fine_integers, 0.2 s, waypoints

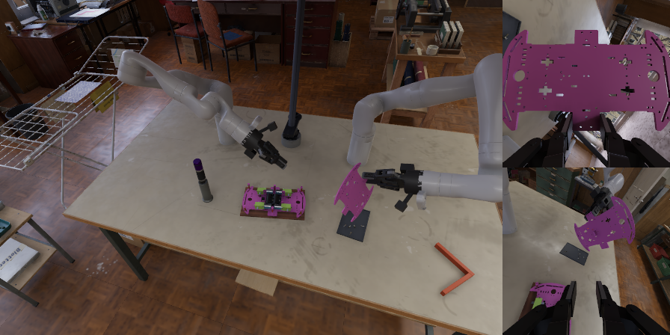R 428 57 1025, 10 82 -56, 91 16 39, 29. L 410 361 1001, -18 -94 -30, 40 -35 85, 37. Camera 1136 250 1712, -66 -28 -69, -32 94 -8
42836,5728,102500,-13790,-20228,-11512,2874,41011,36073,100124,18783,2651,-4533,3716

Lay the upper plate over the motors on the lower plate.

42347,7113,102427,-12744,-20542,-12808,2573,40864,34516,100562,18171,2987,-4544,2737
